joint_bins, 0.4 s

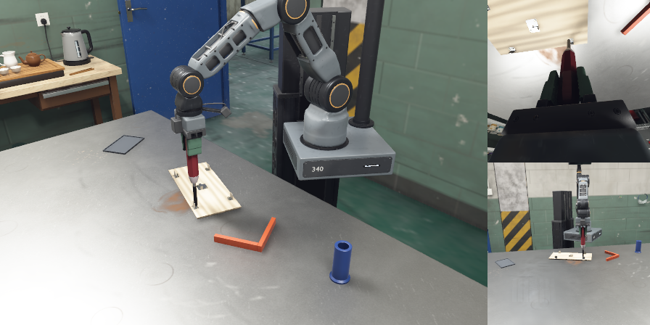R joints 67 25 100 0 55 2, 239 -424 963, 0 0 -100, 93 36 0, 28. Torso joints 480. Base. Camera 1313 -375 1477, -88 8 -47, 9 100 -2

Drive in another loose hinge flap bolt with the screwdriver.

127 129 127 128 128 129 0 128 128 128 128
